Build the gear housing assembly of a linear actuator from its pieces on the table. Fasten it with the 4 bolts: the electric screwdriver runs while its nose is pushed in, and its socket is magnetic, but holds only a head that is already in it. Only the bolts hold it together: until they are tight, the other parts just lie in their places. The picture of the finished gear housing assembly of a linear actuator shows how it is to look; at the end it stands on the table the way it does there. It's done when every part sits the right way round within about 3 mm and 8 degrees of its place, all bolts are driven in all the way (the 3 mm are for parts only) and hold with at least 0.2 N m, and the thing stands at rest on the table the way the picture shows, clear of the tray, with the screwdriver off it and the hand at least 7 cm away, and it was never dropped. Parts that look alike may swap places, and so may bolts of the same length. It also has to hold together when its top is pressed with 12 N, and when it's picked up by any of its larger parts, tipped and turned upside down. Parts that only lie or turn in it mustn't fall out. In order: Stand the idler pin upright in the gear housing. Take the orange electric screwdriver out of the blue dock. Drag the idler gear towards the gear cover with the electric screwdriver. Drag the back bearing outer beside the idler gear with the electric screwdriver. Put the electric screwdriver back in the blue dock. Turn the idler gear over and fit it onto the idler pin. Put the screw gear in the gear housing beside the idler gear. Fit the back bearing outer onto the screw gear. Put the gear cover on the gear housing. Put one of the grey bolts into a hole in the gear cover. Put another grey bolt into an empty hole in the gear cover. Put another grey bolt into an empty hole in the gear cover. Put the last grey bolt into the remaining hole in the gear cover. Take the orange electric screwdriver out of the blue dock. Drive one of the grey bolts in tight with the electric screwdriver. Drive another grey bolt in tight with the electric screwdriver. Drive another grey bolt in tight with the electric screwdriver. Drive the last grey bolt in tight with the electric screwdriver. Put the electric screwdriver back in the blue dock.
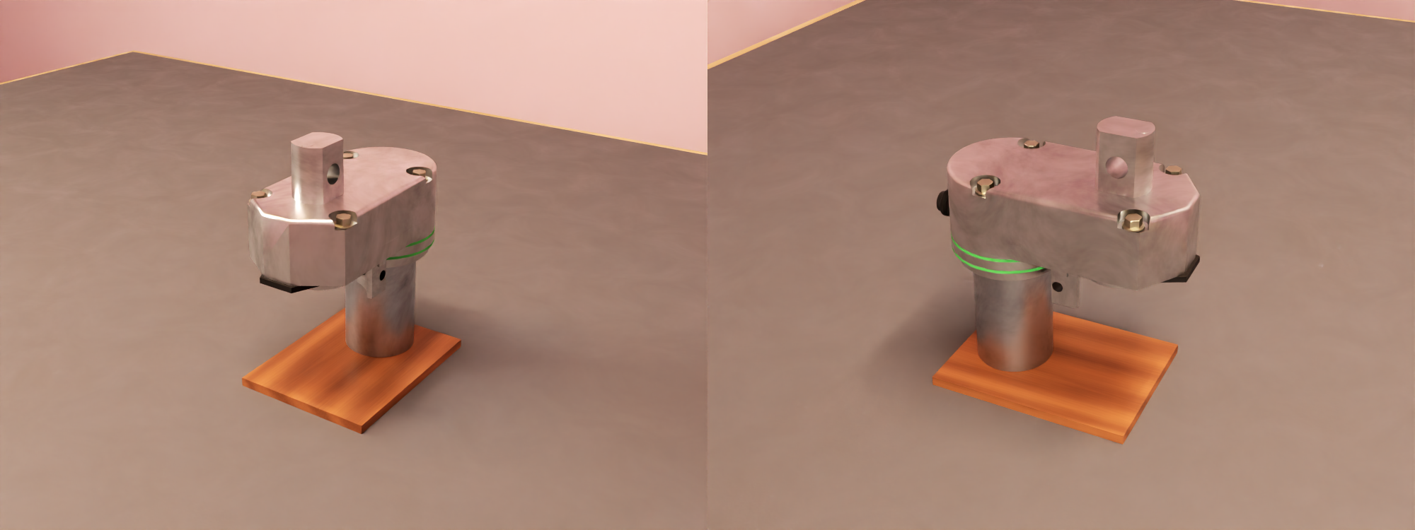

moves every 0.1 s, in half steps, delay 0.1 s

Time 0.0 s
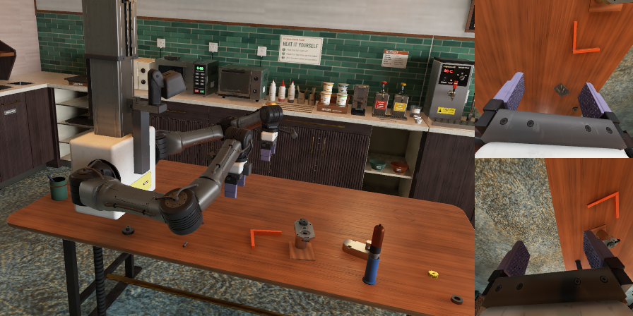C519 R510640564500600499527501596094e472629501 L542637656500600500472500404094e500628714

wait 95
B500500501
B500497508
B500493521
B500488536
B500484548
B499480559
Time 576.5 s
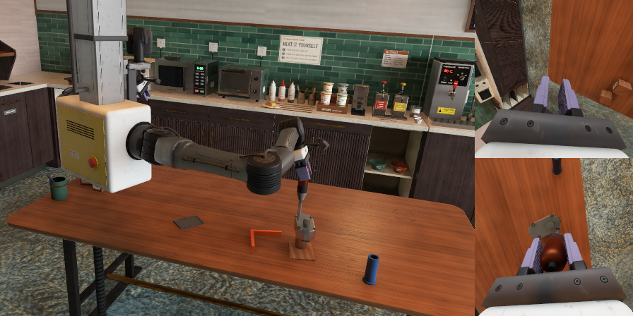C519 R573634588537592490472501404036e528604517 L392602758522582553468557425020e314606719

R500518500
R500514500
hold
R500500500
hold
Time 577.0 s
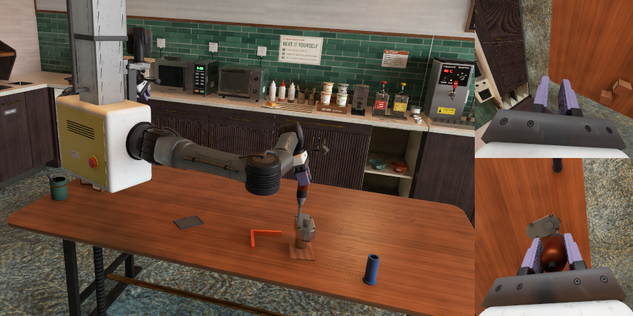C519 R573638587537593491473501404036e527604516 L392602758522582553468557425020e314606719

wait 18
R502498499
R504498498
R504500498
hold
R500500500
hold
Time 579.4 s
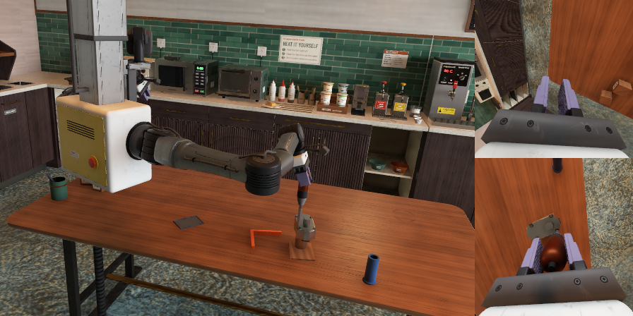C519 R573638587537593491473501404036e527604516 L392602758522582553468557425020e314606719

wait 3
R500498500
R500500500
R500504500
R500504500
R500504500
R500506500
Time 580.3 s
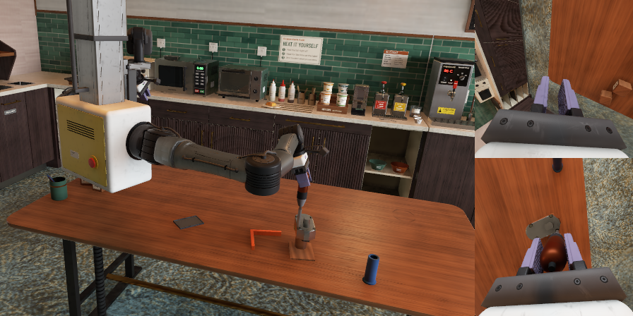C519 R573639587537593491473501404036e527604516 L392602758522582553468557425020e314606719

hold
R498506501500500500500
hold
R499504498
hold
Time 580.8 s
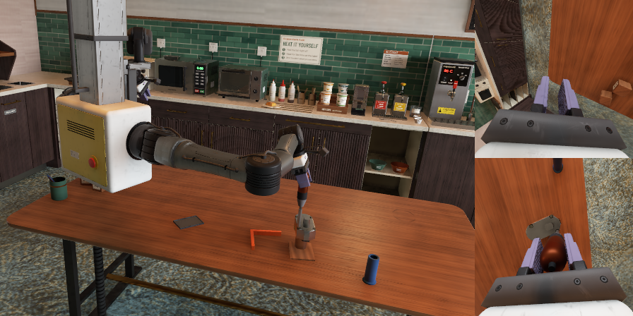C519 R573640587537592491473501404036e527604515 L392602758522582553468557425020e314606719

R498504501
R499504503
R502506504
hold
R500504500
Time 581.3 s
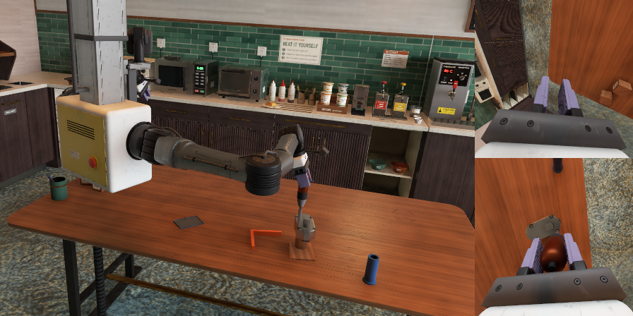C519 R573640587537592490473501404036e527604516 L392602758522582553468557425020e314606719

hold
hold
R500502500
R500504500
R500506500
R500508500
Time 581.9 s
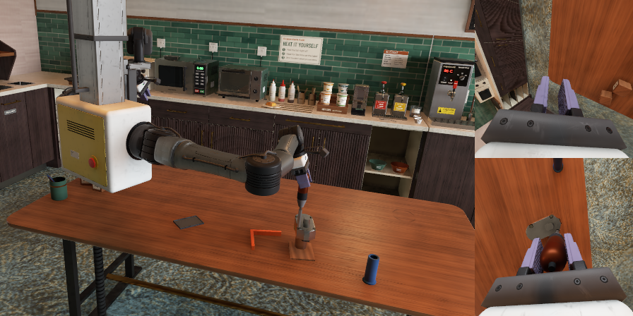C519 R573640588537592491473501404036e527604516 L392602758522582553468557425020e314606719

R500508500
R500510500
R500510500
R500510500
hold
